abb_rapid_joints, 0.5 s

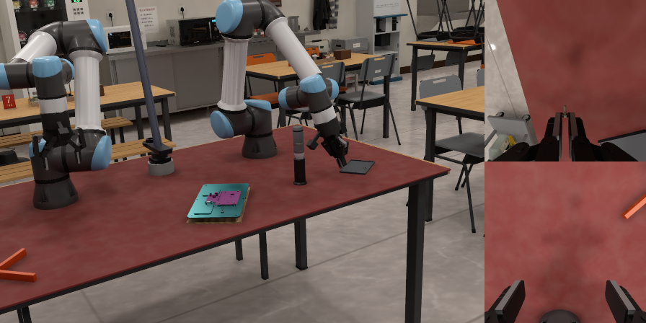R joints -27 -27 128 101 90 -27, 378 -437 986, 0 -1 -100, 0 -100 1, 81. L joints -8 13 121 147 104 -101, 589 414 859, 18 26 -95, -98 5 -18, 6. Camera 1955 -729 1427, -83 47 -30, 51 86 -6
T_ROB_R: MoveAbsJ [-27.4,-27.2,128.2,100.9,90.4,-27.5], vmax, fine, tool0;
T_ROB_R: g_MoveTo 80.7;
T_ROB_L: MoveAbsJ [-7.7,12.8,121.3,146.7,103.5,-100.9], vmax, fine, tool0;
T_ROB_L: g_MoveTo 6.4;

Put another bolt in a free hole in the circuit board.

T_ROB_R: MoveAbsJ [-27.5,-27.2,128.2,100.9,90.3,-27.6], vmax, fine, tool0;
T_ROB_L: MoveAbsJ [10.4,19.5,116.2,150.9,118.6,-94.2], vmax, fine, tool0;
T_ROB_L: g_MoveTo 6.0;
